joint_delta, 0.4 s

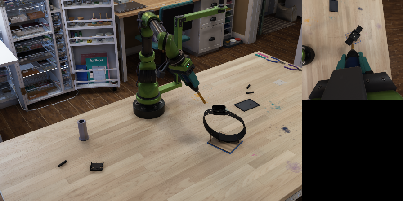R joints 35 6 14 88 -6 107 -154, 376 -33 1100, 15 48 -87, 98 8 21, 38. Camera 1307 -844 1757, -72 47 -52, 56 83 -3

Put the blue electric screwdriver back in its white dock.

R577420423572467527491490
